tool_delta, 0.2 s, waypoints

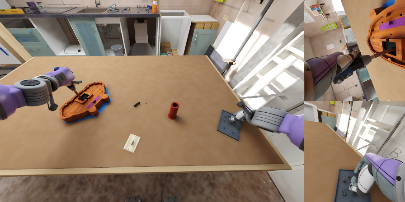R 433 480 291, -16 96 24, 82 -1 57, 4, tips 18 33 106, 18 61 107, 7 44 74, -10 40 66. L -451 319 430, -72 34 60, -64 -1 -77, 0, tips 65 -96 79, 22 -41 83, 5 -37 76, -11 -30 62. Base. Head 0 50. Camera 1254, 0 77 64, 100 0 0

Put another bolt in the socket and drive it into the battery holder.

R502500517501500498499t500500500i500500500m500500499r500500499 L500500500500501500501t500500501i500501495m500498496r499496496 B500500500
